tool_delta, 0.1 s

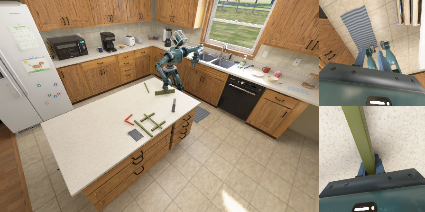R 137 1164 1738, 0 100 0, 30 0 -96, 17. L 584 901 2130, 0 100 0, -99 0 -17, 34. Base. Camera 1183, 3 63 77, 100 -4 0

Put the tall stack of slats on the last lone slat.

R493495471500500503483 L499500500
